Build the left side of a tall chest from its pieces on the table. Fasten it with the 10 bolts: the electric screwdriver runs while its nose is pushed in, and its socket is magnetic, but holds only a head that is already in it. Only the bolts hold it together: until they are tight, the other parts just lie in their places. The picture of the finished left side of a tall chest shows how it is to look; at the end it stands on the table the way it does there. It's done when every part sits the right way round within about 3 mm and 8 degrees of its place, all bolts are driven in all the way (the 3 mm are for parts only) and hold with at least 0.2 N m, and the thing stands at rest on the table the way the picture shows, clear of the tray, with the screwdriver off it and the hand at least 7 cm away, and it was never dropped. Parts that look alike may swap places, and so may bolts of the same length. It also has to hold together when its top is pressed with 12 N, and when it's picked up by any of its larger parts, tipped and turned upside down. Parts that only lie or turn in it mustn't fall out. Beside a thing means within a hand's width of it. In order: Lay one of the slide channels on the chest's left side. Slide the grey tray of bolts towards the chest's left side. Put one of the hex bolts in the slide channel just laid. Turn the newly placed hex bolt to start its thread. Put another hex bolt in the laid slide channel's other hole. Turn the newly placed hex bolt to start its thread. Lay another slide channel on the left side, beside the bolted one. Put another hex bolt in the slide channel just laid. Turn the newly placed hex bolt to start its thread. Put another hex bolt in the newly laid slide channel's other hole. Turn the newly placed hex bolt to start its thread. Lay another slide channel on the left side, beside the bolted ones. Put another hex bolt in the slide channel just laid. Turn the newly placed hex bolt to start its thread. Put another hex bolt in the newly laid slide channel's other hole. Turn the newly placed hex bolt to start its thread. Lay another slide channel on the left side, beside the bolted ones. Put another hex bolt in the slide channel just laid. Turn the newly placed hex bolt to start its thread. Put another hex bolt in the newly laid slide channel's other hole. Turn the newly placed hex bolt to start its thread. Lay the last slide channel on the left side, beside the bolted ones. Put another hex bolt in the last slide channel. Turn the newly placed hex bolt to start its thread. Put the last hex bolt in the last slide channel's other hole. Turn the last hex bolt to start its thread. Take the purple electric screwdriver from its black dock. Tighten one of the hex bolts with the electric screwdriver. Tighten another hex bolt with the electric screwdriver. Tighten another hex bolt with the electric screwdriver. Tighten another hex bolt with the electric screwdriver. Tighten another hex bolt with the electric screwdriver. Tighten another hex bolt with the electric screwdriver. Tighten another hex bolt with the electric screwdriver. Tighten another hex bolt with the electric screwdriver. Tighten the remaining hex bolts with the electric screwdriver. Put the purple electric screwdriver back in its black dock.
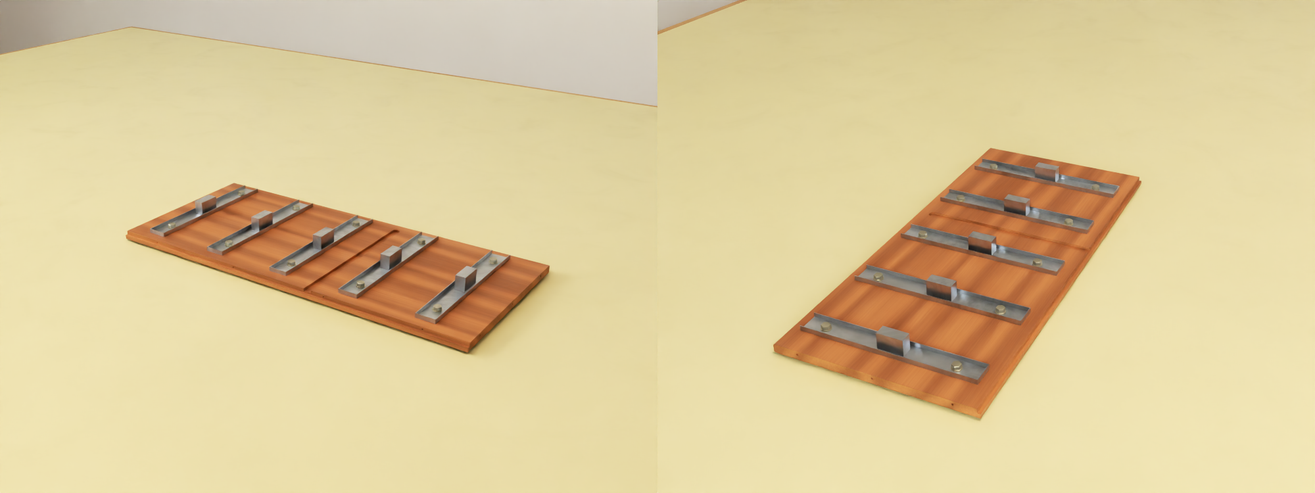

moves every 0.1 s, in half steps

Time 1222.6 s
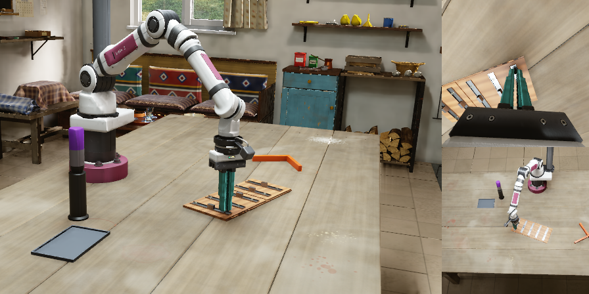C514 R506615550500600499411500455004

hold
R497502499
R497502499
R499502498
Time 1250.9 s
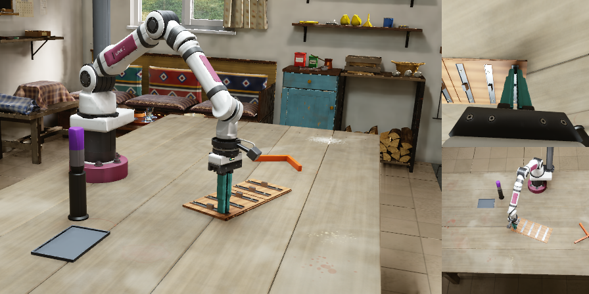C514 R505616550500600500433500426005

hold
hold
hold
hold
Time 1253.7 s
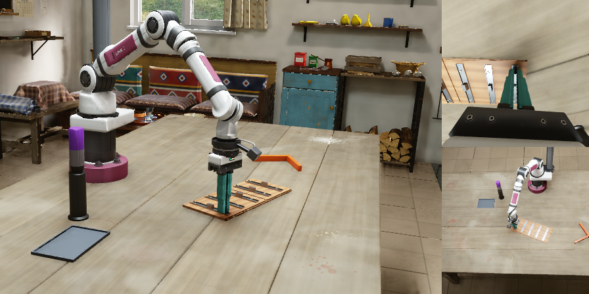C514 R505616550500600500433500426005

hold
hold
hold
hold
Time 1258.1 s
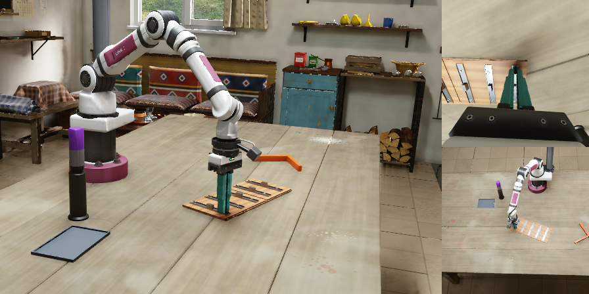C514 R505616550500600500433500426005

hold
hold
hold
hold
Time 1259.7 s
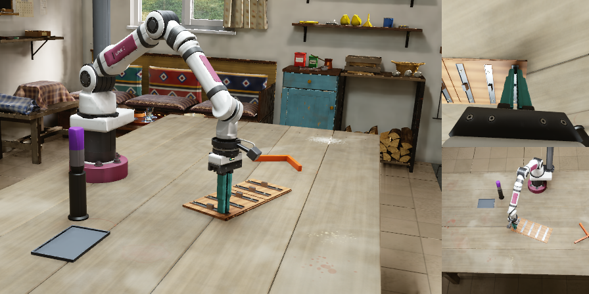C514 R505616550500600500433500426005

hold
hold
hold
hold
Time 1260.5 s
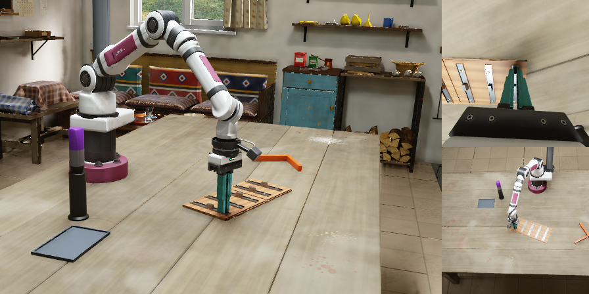C514 R505616550500600500433500426005

hold
hold
hold
hold
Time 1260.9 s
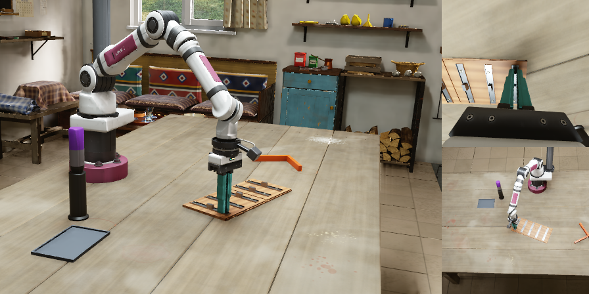C514 R505616550500600500433500426005

R500500500
R500502500
hold
R500502500500500500518
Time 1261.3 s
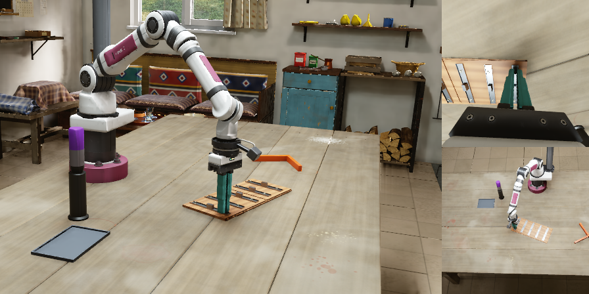C514 R505616550500600500433500426005

hold
hold
hold
hold
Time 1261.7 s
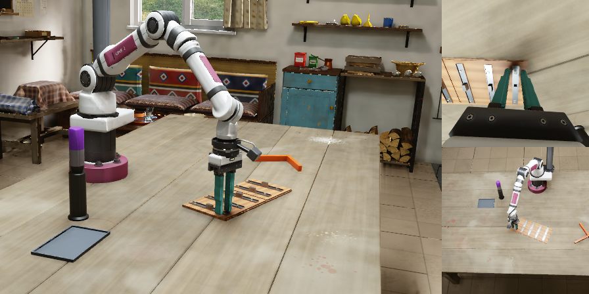C514 R505616550500600500433500426023

hold
R497490499500498500500
R491468500500492500500
R478450496497482499500
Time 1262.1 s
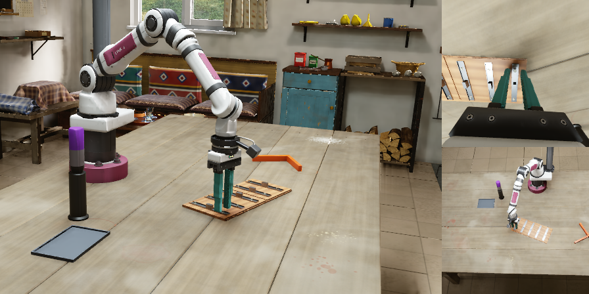C514 R504613550500600500435500424023

R457440490497470499500
R439432486496460500537
R428428487493450499500
R424426487494442501500
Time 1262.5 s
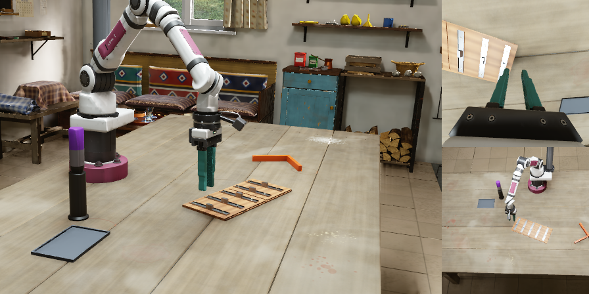C514 R492598547503600496460497408034

R423428485493436504500
R423430485491432505500
R424430487490430507500
R424430487489428510500
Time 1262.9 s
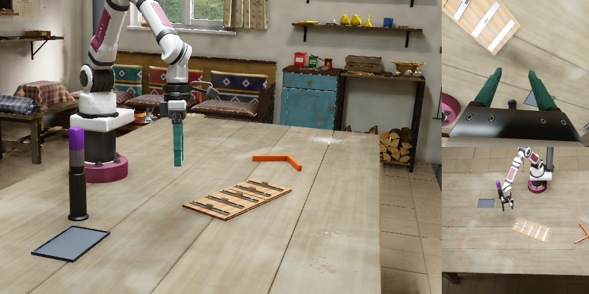C514 R475582544505599490509490401060

R424432487488426511500
R423432485487426513500
R422432483488428517500
R419436483489430519500
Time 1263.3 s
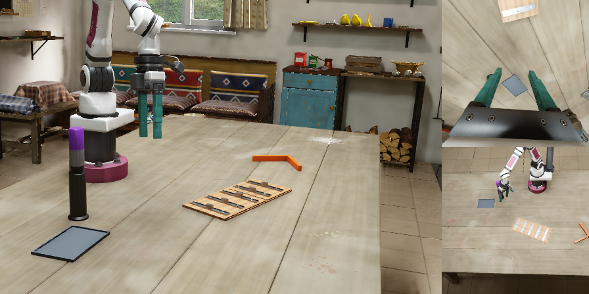C514 R458567541504598483561484422060

R415444483489432519500
R410458485490434521500
R400482488493440522500
R399500491495448521500
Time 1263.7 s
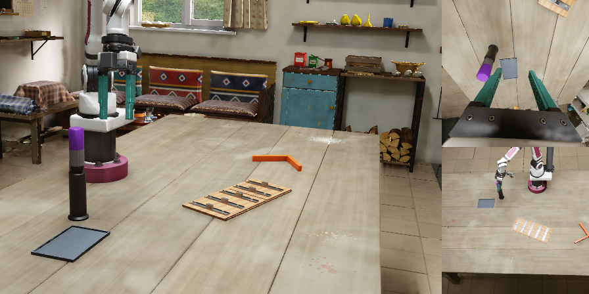C514 R438559537502597477592489462060

R407510493494456519500
R419514494496466515500
R435512495497476513500
R455508496497486508500
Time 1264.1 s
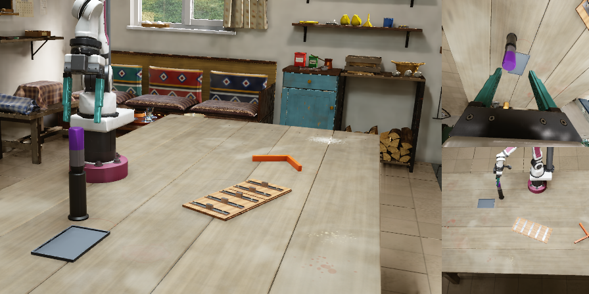C514 R421561536499596474599498489060

R479504499
hold
hold
R499500498501500502500
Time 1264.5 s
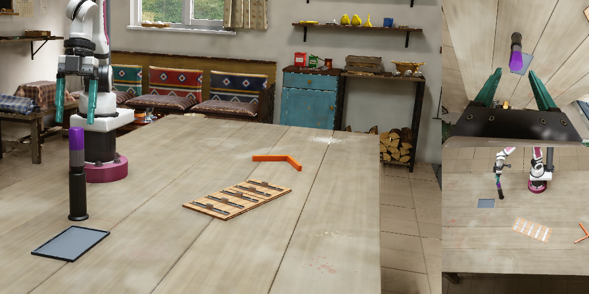C514 R418561536498596473600499491060

hold
R500500500
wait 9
R500500500500500500492
R500504500
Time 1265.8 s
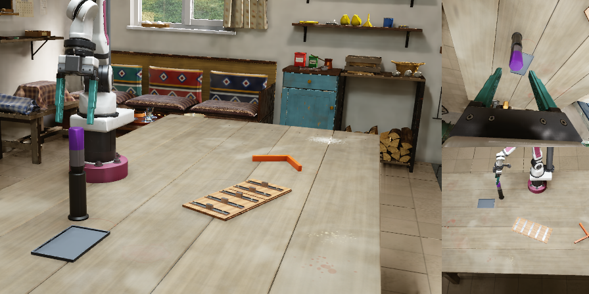C514 R418561536498596473600500491060

R500512500
R500524500
R500532500
R500538500
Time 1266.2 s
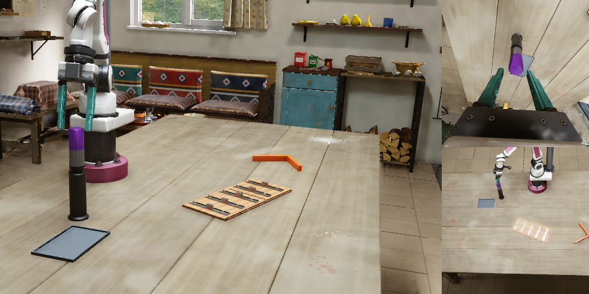C514 R418566536498596474600500491052

R500542500
R500540500
R501538502
R501530502
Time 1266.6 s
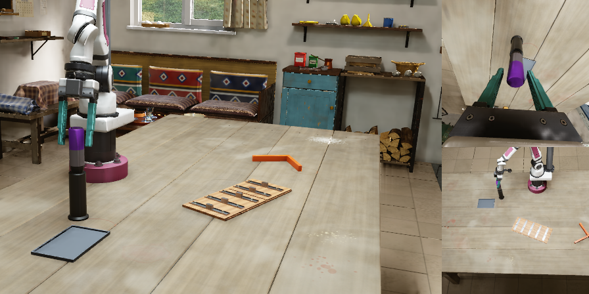C514 R418575536498596474600500491052

R500522500
R500514500
R500508500
hold
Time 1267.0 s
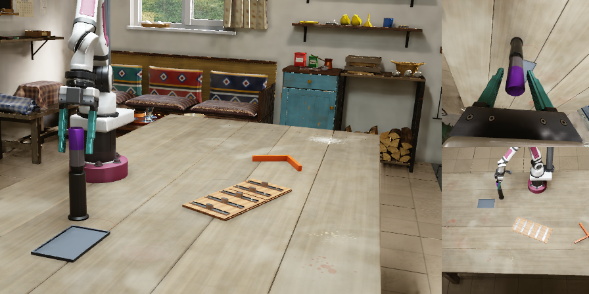C514 R418579536498596473600500491052

hold
R500500500500500500460
R500500500500500500460
R500500500500500500460
R500500500500500500460
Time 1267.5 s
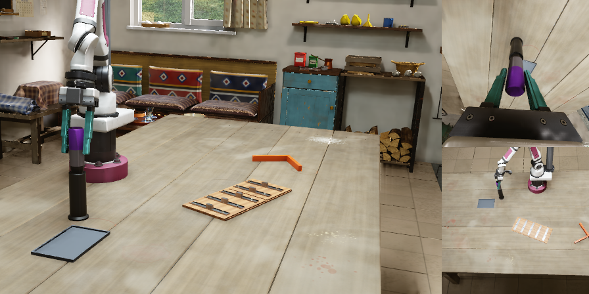C514 R418579536498596473600500491033

R500500500500500500490
R500500500500500500490
R500500500500500500490
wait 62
R500496500
R500492500
R502482499
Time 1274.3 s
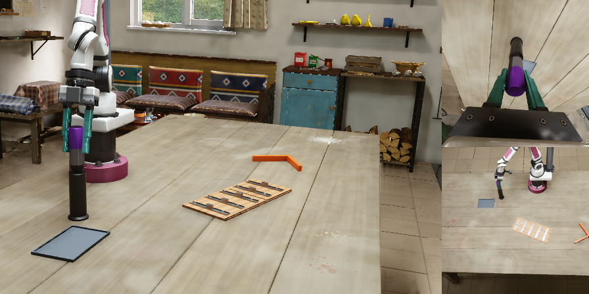C514 R418578536498596474600500491033

R502474499
R501462502
R501450502
R500442500
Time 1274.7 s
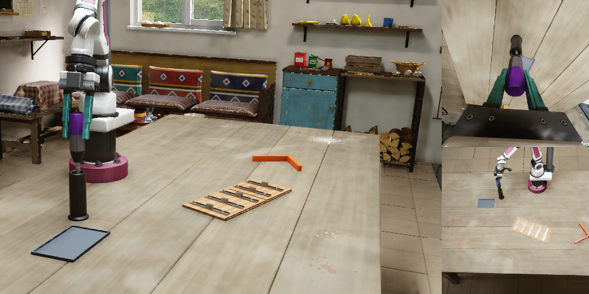C514 R419569536498596474600500491033

R499438498
R497434499
R497434499
R507438501
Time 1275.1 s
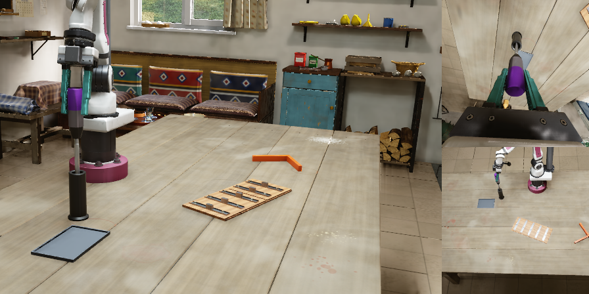C514 R418555536498596474600500491033

R521446503
R543460505500506500500
R566474507500516500500
R581488509499528498500
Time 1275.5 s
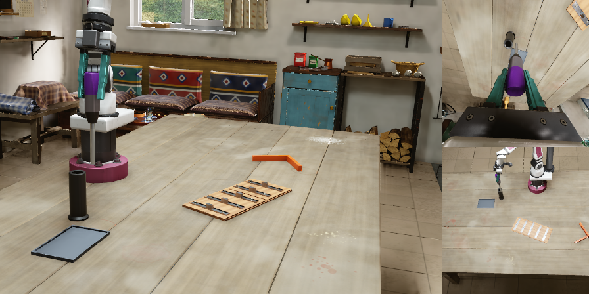C514 R430547538495596474598501482033

R586500510499536498500
R585508513501540497500
R583512514501546497500
R583516514499550498500
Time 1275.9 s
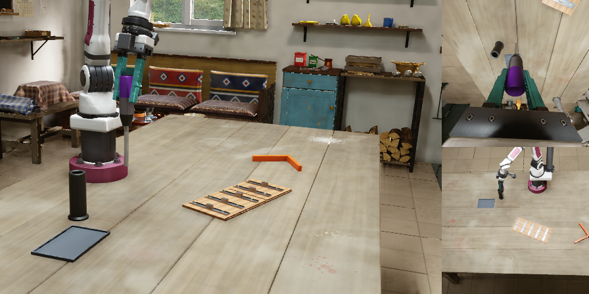C514 R448549540486596477587501451033

R581520515499552498500
R583524514500556496500
R587524512500558496500
R586526515499558498500
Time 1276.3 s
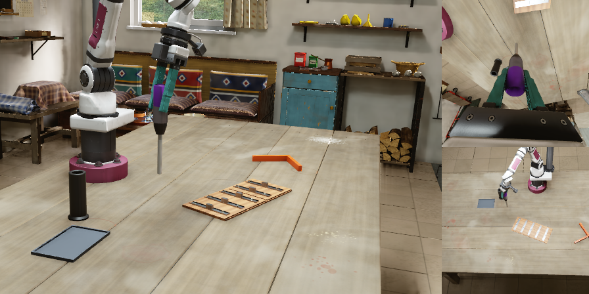C514 R466554544478596484559500420033

R585528517499556498500
R584532516499556498500
R581534513499554498500
R581536513499550498500
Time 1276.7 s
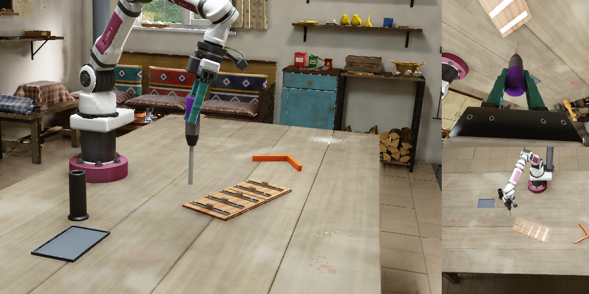C514 R484561547473596494522500402033

R581538515501548497500
R577542515501542497500
R566542511499534498500
R549542509499526498500
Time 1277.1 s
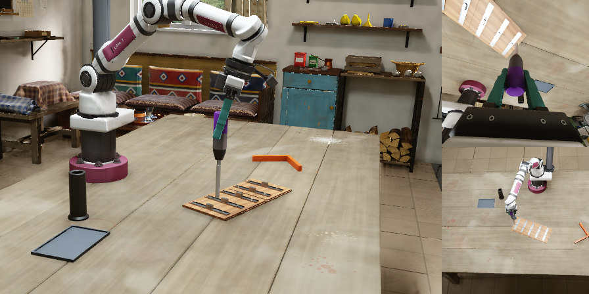C514 R499570550473596502493500400033

R530540505499518498500
R514530502499512498500
hold
hold
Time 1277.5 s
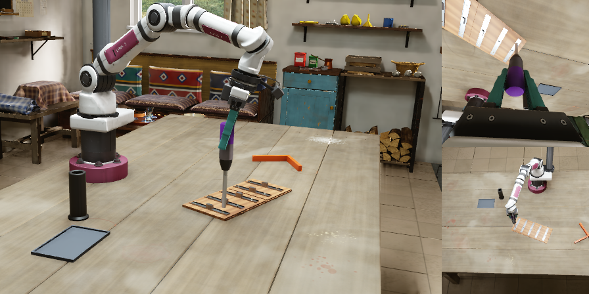C514 R502575550474597503486500401033

R500498500
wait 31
R499502498
R498506496
R498510496
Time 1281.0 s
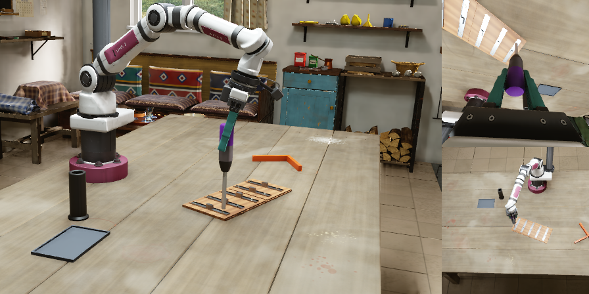C514 R502576550474597503486500401033

R499514498
R500516500
R500516500
hold
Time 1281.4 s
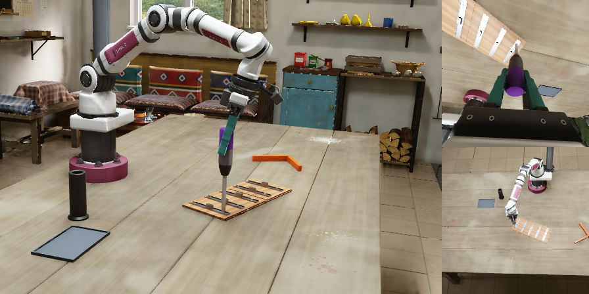C514 R502578550474596503486499401033

hold
hold
hold
hold
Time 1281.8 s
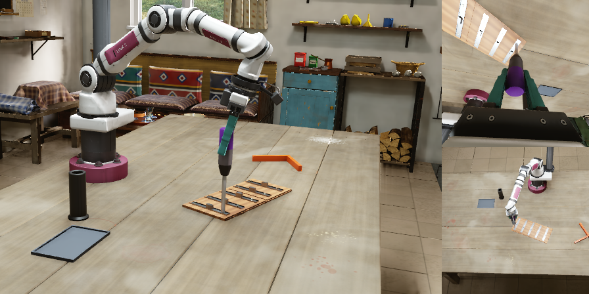C514 R502578550474596504486500401033

hold
hold
R500508500
hold
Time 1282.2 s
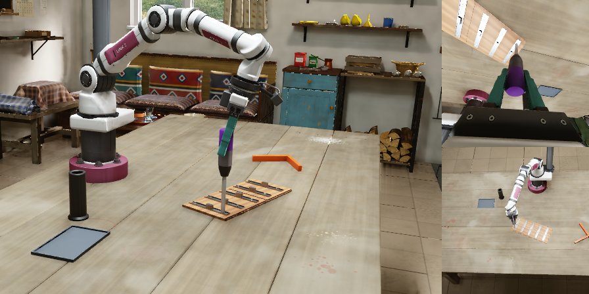C514 R502578550474596504486500401033

R500508500
hold
R502510499
hold
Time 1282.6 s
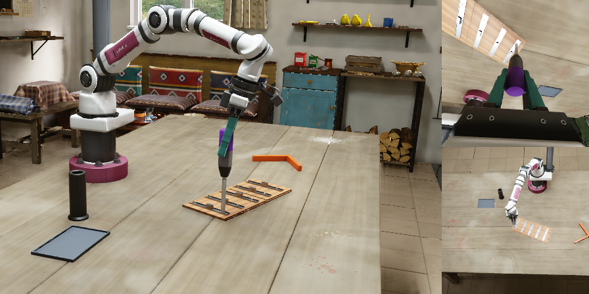C514 R502579550473596504486500401033

hold
hold
hold
hold
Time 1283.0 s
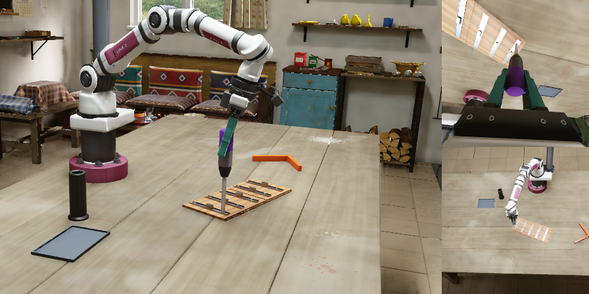C514 R502579550473596504486500401033

R500510500
hold
hold
hold
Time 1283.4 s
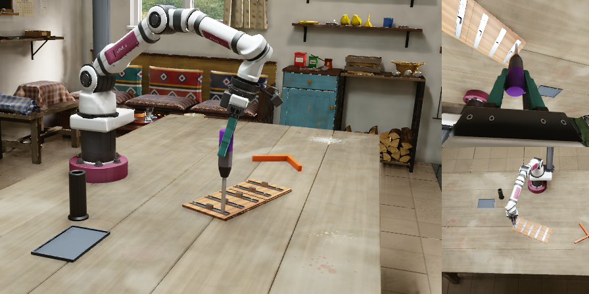C514 R502579550473596504486500401033

hold
hold
hold
R500510500
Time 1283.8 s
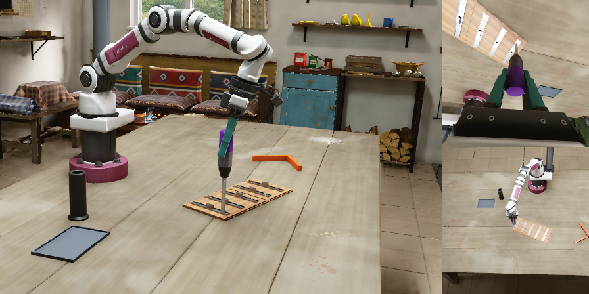C514 R502579550473596503487500401033

hold
hold
hold
hold
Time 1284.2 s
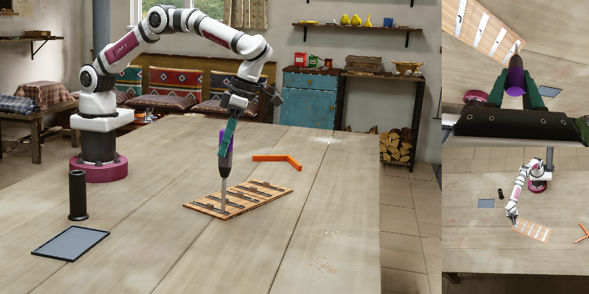C514 R502579550474596503486500401033

hold
hold
hold
hold
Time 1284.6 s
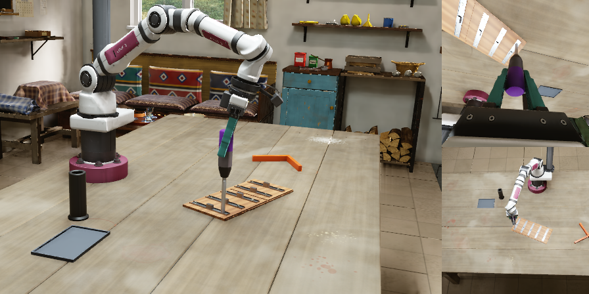C514 R502579550474596503486500401033

hold
hold
hold
hold
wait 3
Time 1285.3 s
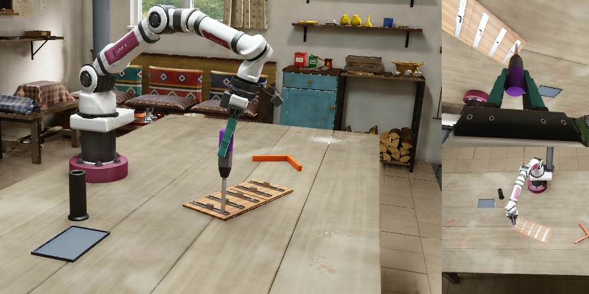C514 R502579550474596503486500401033

hold
hold
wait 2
R500504500
R500498500
